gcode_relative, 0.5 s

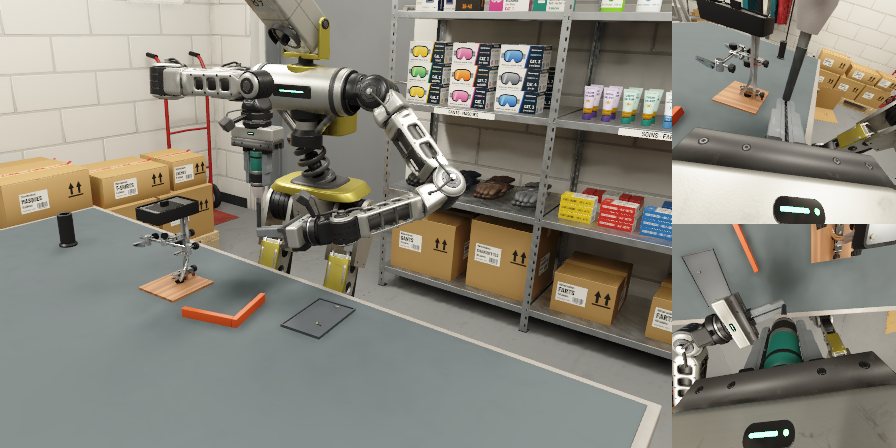R 382 81 259, 1 0 -100, 0 -100 0, 34. L 382 92 133, 8 -98 -18, -100 -9 0, 2. Base. Camera 1419 835 595, -83 -44 -33, -48 88 2

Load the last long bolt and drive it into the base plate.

T1 G91 G1 X-0.1 Y-0.1 Z-0.3 A0.0 B0.0 C0.0 S0.0
T2 G91 G1 X0.2 Y-1.6 Z-1.0 A-8.2 B-0.7 C0.1 S0.3
